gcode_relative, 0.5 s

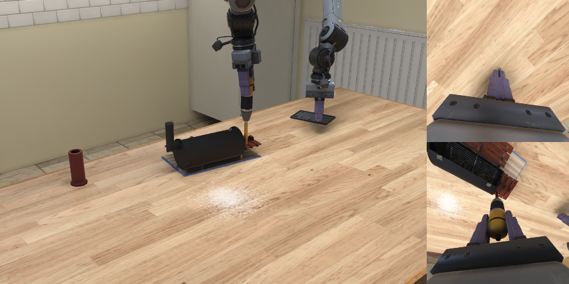R 392 -191 230, 9 6 -99, -50 86 1, 35. L 392 156 60, 10 -8 -99, -81 -59 -3, 2. Base. Camera 1435 -1183 647, -71 59 -38, 64 77 -1

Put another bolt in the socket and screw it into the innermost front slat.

T1 G91 G1 X0.0 Y0.0 Z0.0 A0.0 B0.0 C0.0 S0.0
T2 G91 G1 X48.3 Y-88.0 Z2.8 A-22.8 B-15.4 C5.7 S0.1
